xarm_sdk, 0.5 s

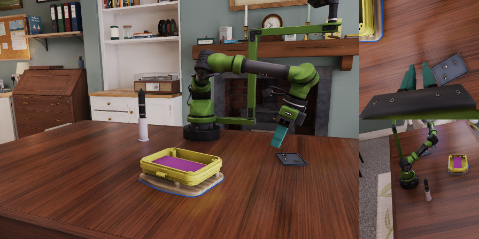R 297 345 87, -2 -33 -94, -100 8 -1, 20. Camera 1210 401 343, -90 -38 -20, -38 92 -2
arm.set_servo_cartesian([297.3, 344.6, 86.9, -179.5, -19.3, -94.6])
arm.set_gripper_position(184)

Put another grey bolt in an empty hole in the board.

arm.set_servo_cartesian([232.0, 404.4, 57.3, -179.8, -28.6, -93.5])
